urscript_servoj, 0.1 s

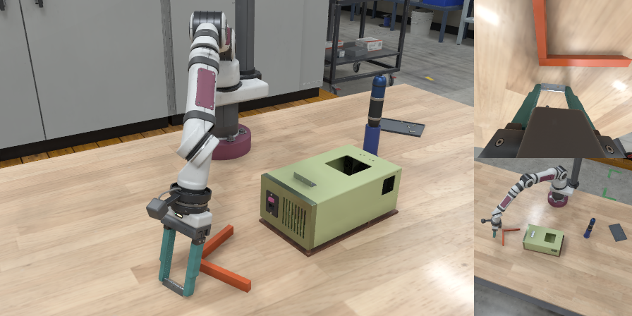R joints 31 66 59 -28 50 -146, 479 -340 14, 9 -25 -96, 93 36 0, 49. Camera 1120 -579 583, -78 44 -44, 49 87 0
servoj([0.5481, 1.1528, 1.0292, -0.4811, 0.8754, -2.5556])
rq_move(97)

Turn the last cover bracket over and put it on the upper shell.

servoj([0.5474, 1.1528, 1.0294, -0.4818, 0.8755, -2.5547])
rq_move(123)
